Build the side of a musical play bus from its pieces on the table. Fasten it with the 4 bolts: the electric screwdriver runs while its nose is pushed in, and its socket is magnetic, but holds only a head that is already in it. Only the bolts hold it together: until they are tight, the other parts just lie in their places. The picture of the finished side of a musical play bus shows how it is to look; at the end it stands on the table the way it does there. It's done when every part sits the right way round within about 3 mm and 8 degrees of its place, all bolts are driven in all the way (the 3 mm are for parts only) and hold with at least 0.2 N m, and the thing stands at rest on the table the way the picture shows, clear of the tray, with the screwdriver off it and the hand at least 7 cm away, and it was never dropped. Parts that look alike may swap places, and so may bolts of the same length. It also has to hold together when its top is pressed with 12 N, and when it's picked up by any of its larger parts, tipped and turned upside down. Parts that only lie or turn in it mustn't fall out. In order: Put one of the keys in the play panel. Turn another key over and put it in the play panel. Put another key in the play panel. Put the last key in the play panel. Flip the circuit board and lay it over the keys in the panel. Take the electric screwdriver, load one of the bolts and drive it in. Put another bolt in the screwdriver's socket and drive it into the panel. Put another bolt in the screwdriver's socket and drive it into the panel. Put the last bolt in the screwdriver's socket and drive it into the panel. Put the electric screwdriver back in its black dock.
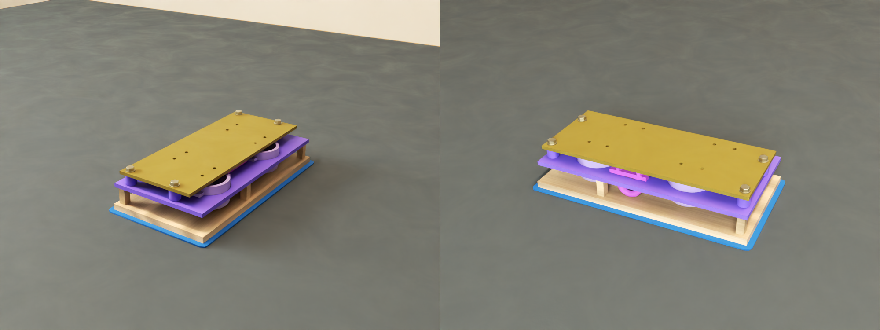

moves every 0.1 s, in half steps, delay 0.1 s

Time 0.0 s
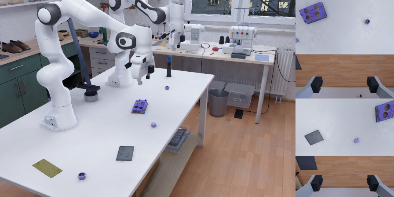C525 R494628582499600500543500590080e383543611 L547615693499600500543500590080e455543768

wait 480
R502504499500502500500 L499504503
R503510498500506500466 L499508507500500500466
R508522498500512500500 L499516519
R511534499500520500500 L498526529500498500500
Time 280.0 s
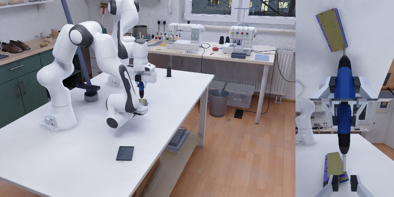C525 R482682628543505590590500457020e424566594 L489661643500600500590501457028e460551742

L498504501
L500502500
hold
hold
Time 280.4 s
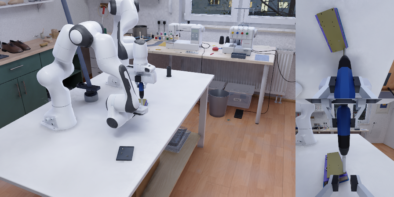C525 R482682628543505590590500457020e424566594 L488662643500600500590500457028e460551741

L500500500
hold
hold
hold
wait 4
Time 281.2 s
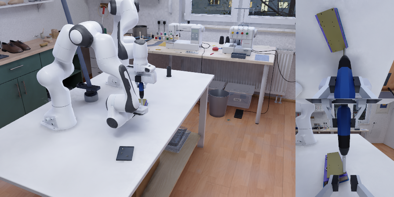C525 R482682628543505590590500457020e424566594 L489662643500600500590501457028e460551741

hold
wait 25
R499500498 L500502500
R496500493 L500504500
R496498484499500498500 L500506500
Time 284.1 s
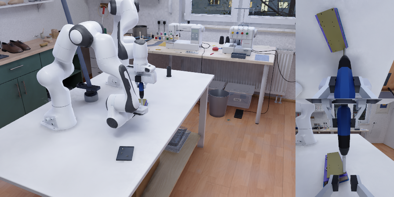C525 R482682628543505590590500457020e424566594 L489662643500600500590501457028e460551741

R493498472494498497500 L500510500
R493498463487498493497
R493498454478496489509 L500508500
R495498446468494483500
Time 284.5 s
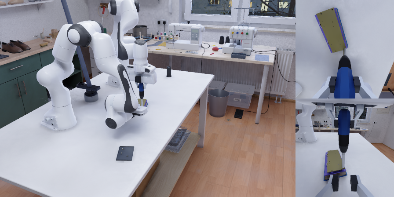C525 R480682623542508590591496458020e422565593 L489663643499600501590501457028e460551741

R501496436458490478497
R503498432450486475500
R507500430444484474500 L501508502
R506502428442480473497
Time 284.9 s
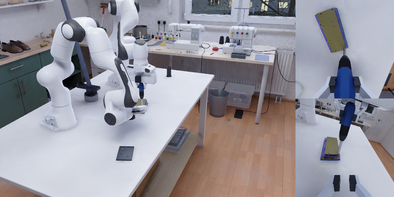C525 R480681610539527588591471469015e416560594 L489663643499600501590501457028e460551741

R505506426443476475500
R503508427444474476497
R500512429447472479500 L498508501
R495512429448470481497
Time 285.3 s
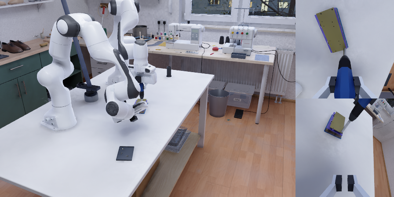C525 R481682594533554577585447500009e411555596 L489663643499600501590501457028e460551741

R493516426447466483500
R491516422446462484506
R490520423448458488500
R484522422449456490500 L500508500
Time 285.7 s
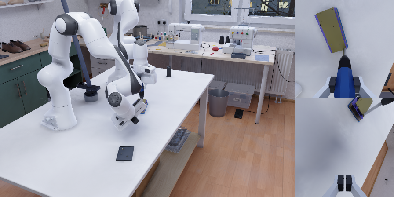C525 R479685579525576560572444541003e410554597 L488663643500600500590501457028e460551741

R482524423450454493500
R480524422452452497500
R478528423454450500500
R475530427458450503500
